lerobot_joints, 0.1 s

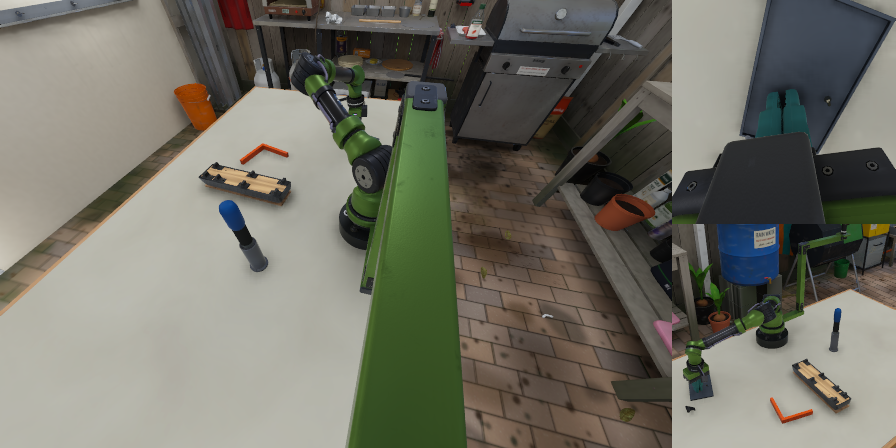R joints 38 67 -64 82 33 80 45, 117 -487 16, -11 -1 -99, -10 100 0, 6. Camera -3 427 540, 14 -60 -78, -97 -23 0
{"j1.pos": 37.7, "j2.pos": 67.1, "j3.pos": -64.5, "j4.pos": 81.8, "j5.pos": 33.3, "j6.pos": 80.4, "j7.pos": 44.6, "grip.pos": 7}

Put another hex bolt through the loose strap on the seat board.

{"j1.pos": 37.7, "j2.pos": 66.9, "j3.pos": -64.6, "j4.pos": 81.7, "j5.pos": 33.0, "j6.pos": 80.6, "j7.pos": 44.6, "grip.pos": 4}
